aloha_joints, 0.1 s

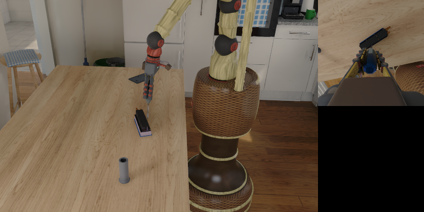R joints -39 2 33 101 -5 38 56, 441 316 209, 11 2 -99, -23 -97 -4, 29. Torso joints 204. Base. Camera 330 1735 944, 4 -87 -49, -100 -5 1
[-0.683, 0.036, 0.580, 1.764, -0.085, 0.662, 0.977, 0.22, 0.204, 0.000, 0.000, 0.000]

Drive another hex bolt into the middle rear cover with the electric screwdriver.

[-0.682, 0.049, 0.594, 1.764, -0.087, 0.636, 0.979, 0.11, 0.204, 0.000, 0.000, 0.000]
